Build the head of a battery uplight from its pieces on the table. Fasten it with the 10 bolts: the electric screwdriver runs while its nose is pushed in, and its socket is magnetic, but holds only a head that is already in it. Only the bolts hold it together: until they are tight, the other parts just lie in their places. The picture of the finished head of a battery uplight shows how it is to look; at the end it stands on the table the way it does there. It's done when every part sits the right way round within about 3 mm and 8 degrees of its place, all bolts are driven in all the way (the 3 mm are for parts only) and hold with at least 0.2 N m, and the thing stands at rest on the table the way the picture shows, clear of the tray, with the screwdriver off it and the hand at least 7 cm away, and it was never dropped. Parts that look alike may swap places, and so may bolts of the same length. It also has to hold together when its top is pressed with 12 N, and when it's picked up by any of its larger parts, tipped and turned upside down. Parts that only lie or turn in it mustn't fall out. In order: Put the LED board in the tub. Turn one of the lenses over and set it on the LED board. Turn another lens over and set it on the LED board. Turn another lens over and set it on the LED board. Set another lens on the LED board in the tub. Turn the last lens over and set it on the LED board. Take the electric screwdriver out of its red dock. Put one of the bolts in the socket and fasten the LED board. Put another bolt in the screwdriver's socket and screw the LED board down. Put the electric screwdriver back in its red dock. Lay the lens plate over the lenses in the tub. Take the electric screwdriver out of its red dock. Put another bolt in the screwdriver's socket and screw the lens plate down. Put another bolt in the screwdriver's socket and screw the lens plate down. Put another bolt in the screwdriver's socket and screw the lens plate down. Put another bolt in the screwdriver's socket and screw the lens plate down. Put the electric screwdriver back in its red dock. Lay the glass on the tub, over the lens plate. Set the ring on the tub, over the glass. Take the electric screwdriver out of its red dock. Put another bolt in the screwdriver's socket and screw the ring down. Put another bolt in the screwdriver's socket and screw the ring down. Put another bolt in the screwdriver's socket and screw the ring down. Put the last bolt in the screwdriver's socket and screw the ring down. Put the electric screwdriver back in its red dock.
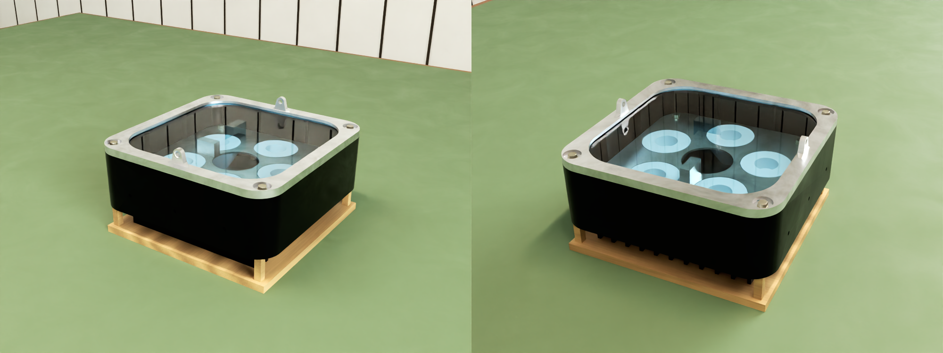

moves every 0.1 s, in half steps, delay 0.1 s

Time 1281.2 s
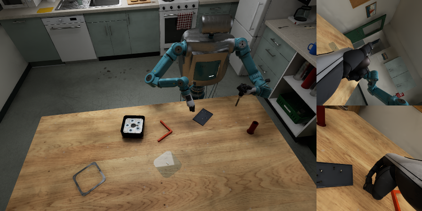C548 R551757468518598507521503402000t517541606i519553607m507545563e482734526 L619701475423467555560493579000t566405579i521469570m505468560e690742536

B518449480
B519446478
B520443477
B521440476
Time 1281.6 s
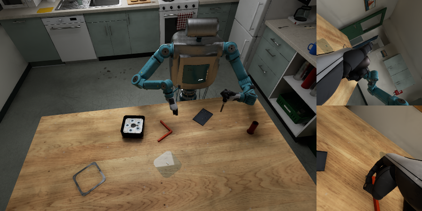C548 R520757460519598506514503401000t517541606i519553607m507545563e456734523 L589701463427467560566493575000t566405579i521469570m505468560e665742520

B522437475
B523435474
B523434473
B523433473
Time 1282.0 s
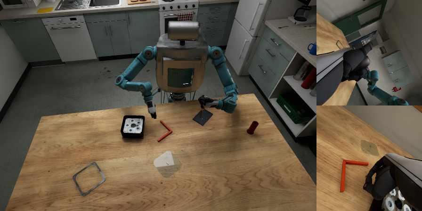C548 R483757454519598504506503400000t517541606i519553607m507545563e424734521 L551701451432467566571493570000t566405579i521469570m505468560e632742502

B523433473
B523433473
Rt504515491 B523434473
B523436474
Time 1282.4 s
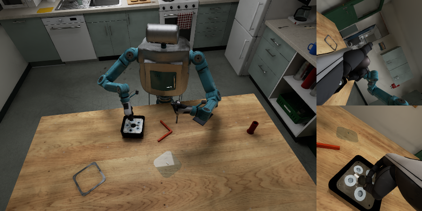C548 R442757451519598503498503400000t517541606i519553607m507545563e390734523 L510701442438467572577493563000t566405579i521469570m505468560e595742486

B522437475
Rt503515490 B521439476
B520442476
B519446477
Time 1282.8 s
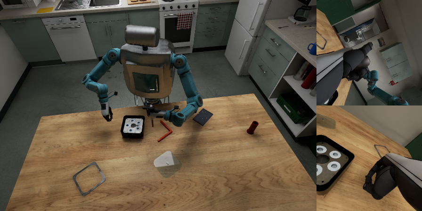C548 R405757451520598501490503401000t518541606i519553607m507545563e358734527 L472701437444467576582493557000t566405579i521469570m505468560e559742473

B518449479
Ri504484488 B517453481
B516457483
B514462485
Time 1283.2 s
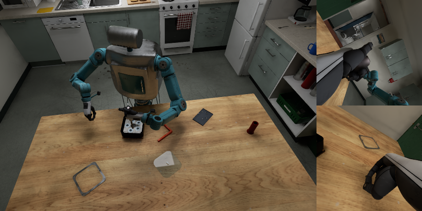C548 R375757453520598500484503401000t518541606i519553607m507545563e332734532 L441701435449467580585493552000t566405579i521469570m505468560e529742465

B512467487
B510472489
B508477491
B507483493
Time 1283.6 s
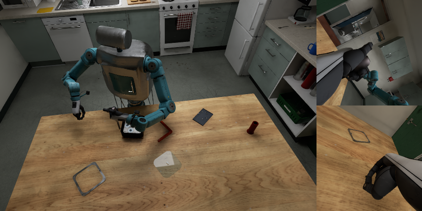C548 R356757455520598499480503402000t518541606i519553607m507545563e315734536 L421701435452467582587493548000t566405579i521469570m505468560e509742461

B505489495
B502494497
hold
hold
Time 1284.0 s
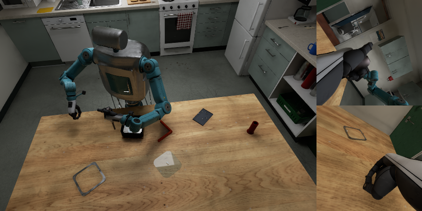C548 R350757456520598499479503402000t518541606i519553607m507545563e309734538 L415701435453467582588493547000t566405579i521469570m505468560e502742460

hold
Rt503515491
hold
hold
hold
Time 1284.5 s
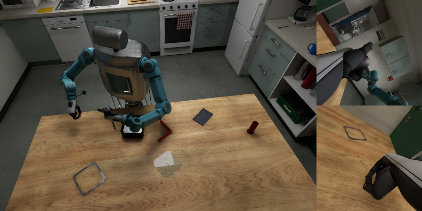C548 R350757456520598499479503402000t518541606i519553608m507545563e309734538 L415701435453467582588493547000t566405579i521469570m505468560e502742460

hold
hold
Ri504484487
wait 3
R502498500
R504496499500500498500
R509492498500498494500
R517486498501498488500
R528480497500498484500
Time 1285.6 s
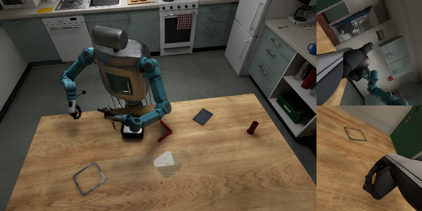C548 R351756456522598499479504402000t518541606i519553608m507545563e309734538 L415701435453467582588493547000t566405579i521469570m505468560e502742460

R534472494501496480500
R539468493502496476500
R539466492501496473500
R540468490501496473500
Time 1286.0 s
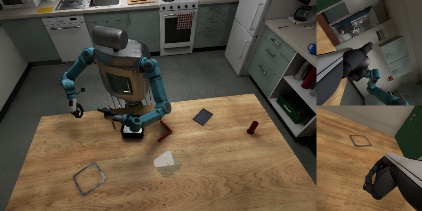C548 R359750455536593501482507402000t518541606i519553608m507545563e311735534 L415701435453467582588493547000t566405579i521469570m505468560e502742460

R540470490501496473500
R539474492501496473500
R537478491499494473500
R535480491498494475500
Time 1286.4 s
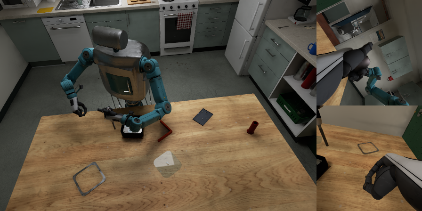C548 R368744453554584502487511401000t518541606i519553608m507545563e313737530 L415701435453467582588493547000t566405579i521469570m505468560e502742460

R534482490498496475500
R534484490498496475500
R532486490498496475500
R530488489498496475500
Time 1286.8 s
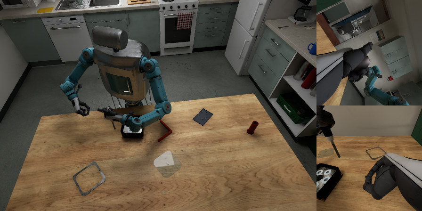C548 R377739450569573504493511401000t518541606i519553608m507545563e317740528 L415701435453467582588493547000t566405579i521469570m505468560e502742460

R528490489498496475500
R525492490496498474500t502515491
R526496488496498474500
R524500488496498474500
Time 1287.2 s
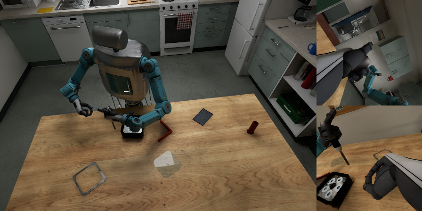C548 R383736448581558504498510401000t518541606i519553608m507545563e322744528 L415701435453467582588493547000t566405579i521469570m505468560e502742460

R522502487496498474500
R518504488496498476500
R516506487496498476500
R514510487496500474500
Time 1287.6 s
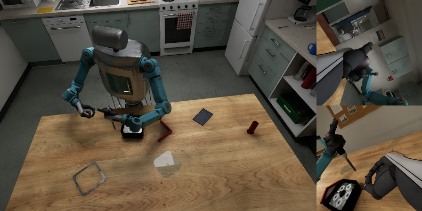C548 R388736445591542505502507400000t518541606i519553608m507545563e328749529 L415701435453467582588493547000t566405579i521469570m505468560e502742460

R510512486496500474500
R508514485496500474500 L493494502
R508518485497500472500 L482486506500502500500
R506524485495502472500 L464472513500506500500
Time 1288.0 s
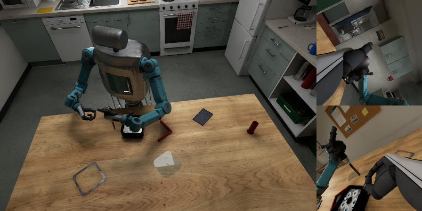C548 R391737442597524504503504400000t518541606i519553608m507545563e334753530 L415701435453467582588493547000t566405579i521469570m505468560e502742460

R502528484495502470500 L440460524498510500500
R501532482496502466500 L427452529498512500500
R497536481496502466500 L422448530500512500500
R496534483498502468500e534508490 L422448530500512498500
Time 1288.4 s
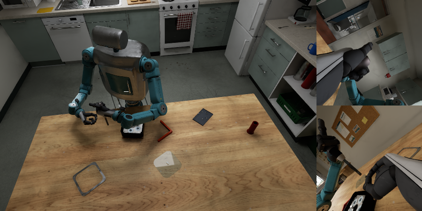C548 R392743438600501503503500400000t518541606i519553608m507545563e344758531 L403693440459467585591493541000t566405579i521469569m505468560e493740455

R495530486497502472500e517502490 L422448530499512498500
R497522489499502481500 L434456524498508500500
R498512493499502489500e502498492 L454468519500506500500
R499506498499500496500 L477482511
